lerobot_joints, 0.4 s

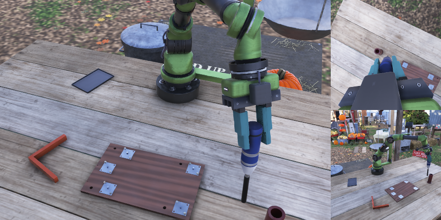R joints -24 33 16 57 -30 77 -22, 496 327 1065, 36 28 -89, 61 -79 0, 35. Camera 966 331 1502, -72 -29 -64, -36 93 -1
{"j1.pos": -23.7, "j2.pos": 32.6, "j3.pos": 16.1, "j4.pos": 56.8, "j5.pos": -30.0, "j6.pos": 76.7, "j7.pos": -22.1, "grip.pos": 37}

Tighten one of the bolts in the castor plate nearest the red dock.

{"j1.pos": -16.5, "j2.pos": 29.6, "j3.pos": 14.9, "j4.pos": 68.5, "j5.pos": -25.9, "j6.pos": 70.5, "j7.pos": -21.8, "grip.pos": 0}
